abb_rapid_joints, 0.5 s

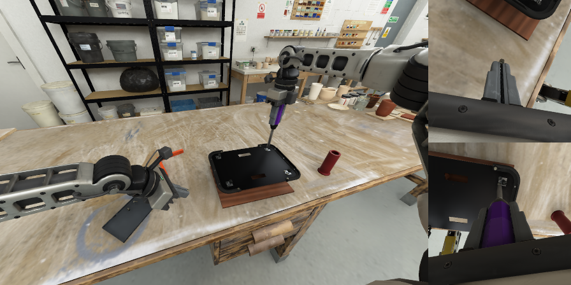R joints 119 51 -122 64 -70 90 -8, 519 -424 229, 0 1 -100, 26 -96 -1, 29. L joints 85 32 -100 111 -104 41 7, 415 -39 100, 16 -61 -78, -97 -26 0, 2. Torso joints 351. Base. Head -20 35. Camera 123 -30 481, 77 -28 -57, -34 -94 0
T_ROB_R: MoveAbsJ [119.0,51.2,-122.5,63.7,-70.0,89.8,-7.9], vmax, fine, tool0;
T_ROB_R: g_MoveTo 28.6;
T_ROB_L: MoveAbsJ [84.8,31.8,-100.2,110.6,-103.7,40.7,7.4], vmax, fine, tool0;
T_ROB_L: g_MoveTo 1.6;
Set_torso [351.1];
Set_base [0.0,0.0,0.0];
Set_head [-20.1,35.1];

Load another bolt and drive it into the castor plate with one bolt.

T_ROB_R: MoveAbsJ [120.3,51.1,-122.0,63.4,-70.0,91.6,-7.8], vmax, fine, tool0;
T_ROB_R: g_MoveTo 0.2;
T_ROB_L: g_MoveTo 0.0;
Set_base [0.0,-0.1,0.0];
Set_head [-20.0,35.1];
